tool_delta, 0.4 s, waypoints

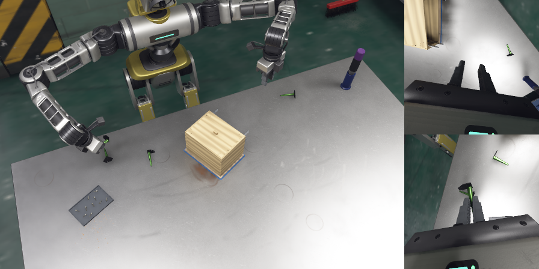R -397 1214 798, 19 90 39, 80 9 -60, 7. L 240 1091 1009, 1 100 0, 68 0 74, 30. Base. Camera 2148, -1 82 57, 100 1 0

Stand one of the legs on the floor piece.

R596586500511472462493 L500500500500500500500 B500500500
